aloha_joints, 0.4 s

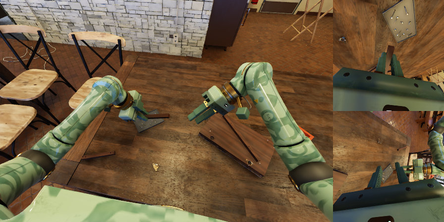R joints 44 20 -33 99 127 -125 75, 412 -42 1001, -30 64 -71, -30 64 71, 36. L joints 27 31 -26 109 86 -106 -22, 458 161 903, 20 -42 -88, 98 0 22, 14. Torso joints 367. Base. Camera 129 12 1396, 60 10 -79, 16 -99 0
[0.469, 0.538, -0.456, 1.906, 1.509, -1.843, -0.386, 0.13, 0.767, 0.342, -0.580, 1.729, 2.221, -2.180, 1.306, 0.32, 0.367, 0.000, 0.000, 0.000]

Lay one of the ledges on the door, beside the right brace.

[0.466, 0.445, -0.499, 1.999, 1.431, -1.767, -0.845, 0.00, 0.763, 0.342, -0.579, 1.729, 2.219, -2.179, 1.303, 0.32, 0.368, 0.000, 0.000, 0.000]
